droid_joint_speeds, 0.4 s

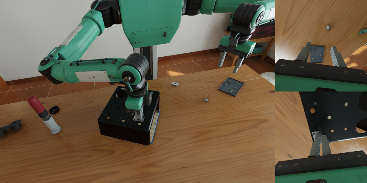R joints 72 35 -68 98 77 -103 -6, 603 -162 176, -1 1 -100, -90 43 1, 7. L joints 88 58 -82 123 -87 96 5, 474 256 231, 0 0 -100, -86 -50 0, 54. Torso joints 607. Camera 963 -194 624, -74 7 -67, 16 98 -8

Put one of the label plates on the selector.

[-0.03, 0.00, -0.01, -0.01, -0.03, 0.03, -0.01, 1.00, 0.00, 0.00, 0.00, 0.00, 0.00, 0.00, 0.00, 0.51, 0.000]
